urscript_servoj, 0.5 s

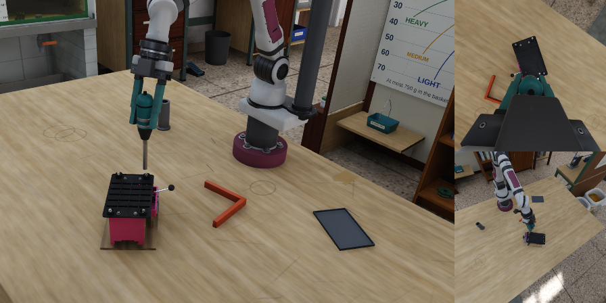R joints 1 17 96 -3 57 -50, 460 33 254, 30 16 -94, 46 -89 0, 37. Camera 973 785 699, -63 -60 -49, -72 68 9
servoj([0.0110, 0.3018, 1.6822, -0.0567, 1.0008, -0.8697])
rq_move(138)

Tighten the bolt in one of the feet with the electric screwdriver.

servoj([0.0168, 0.2891, 1.7311, -0.0275, 0.9456, -0.8746])
rq_move(169)
